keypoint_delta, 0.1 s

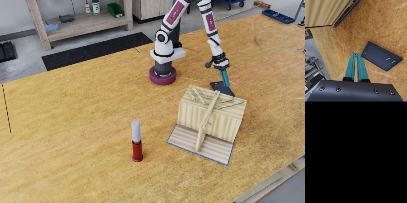R 408 775 1004, 38 88 -30, -38 44 81, 6. Camera 880, 1 67 74, 100 -1 0

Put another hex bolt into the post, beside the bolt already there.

R491492498497492485499490471
